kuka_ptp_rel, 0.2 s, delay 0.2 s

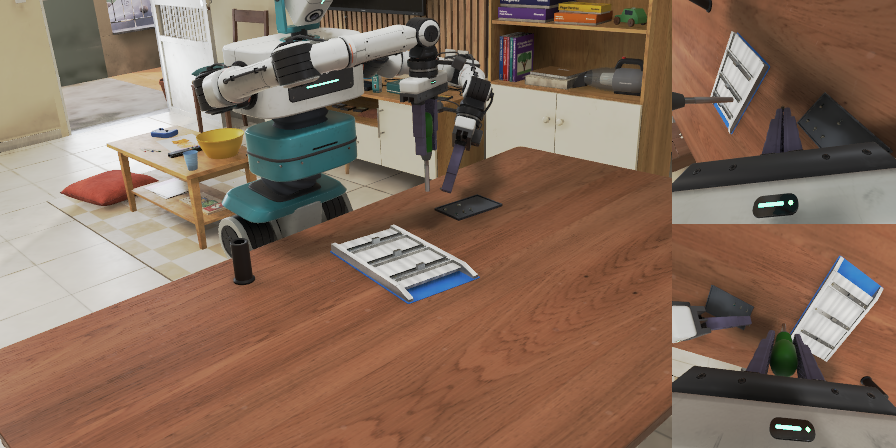R joints 106 0 -89 79 -75 94 -112, 422 72 220, 1 0 -100, 21 -98 0, 35. L joints 39 70 -46 123 94 -64 79, 389 178 84, 12 -57 -81, -57 63 -53, 2. Torso joints 301. Base. Camera 1553 -1097 722, -73 57 -39, 64 77 -7

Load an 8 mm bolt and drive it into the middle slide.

R: GRIP(0.0)
L: PTP_REL {A1 -4.20, A2 0.71, A3 1.15, A4 -2.02, A5 8.27, A6 5.98, A7 1.88}
L: GRIP(0.0)
